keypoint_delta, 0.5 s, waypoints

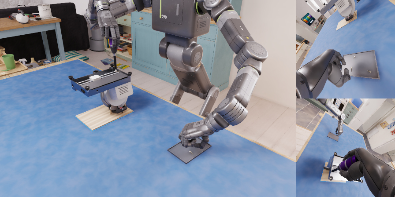R -153 304 1055, 2 100 -1, 42 -2 -91, 28, tips 17 27 125, 24 70 125, 6 69 125, -10 43 56, -22 42 51. L 161 586 684, -3 100 1, 94 3 -35, 4, tips 18 -33 106, 18 -61 107, 6 -43 74, -10 -40 66, -21 -39 59. Base. Camera 621, 0 49 87, 100 0 0

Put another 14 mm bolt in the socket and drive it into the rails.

R499506499507499487495500514t503533487i498484495m499485495r500500500l500500500 L500500500496500502505500498t500499500i500501500m500500500r500500500l500500499 B500500500
